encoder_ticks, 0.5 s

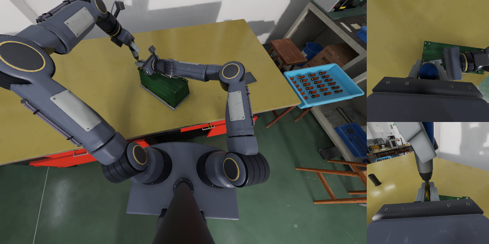R joints -8 82 44 63 56 6 54, 615 294 947, 37 90 -24, 92 -38 0, 10. L joints 24 33 28 68 -21 61 -33, 620 287 1036, 37 -24 -90, -56 -83 -1, 35. Torso joints 482. Base. Camera 32 3 1471, 39 2 -92, 5 -100 0
1951,2982,2552,2762,2689,2118,2662,10,2318,2425,2369,2824,1808,2745,1669,35,482,0,0,2048

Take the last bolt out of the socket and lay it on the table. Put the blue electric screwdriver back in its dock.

1858,2984,2325,2551,2564,2499,2919,0,2245,2387,2282,2879,1755,2676,1918,0,480,0,0,2048
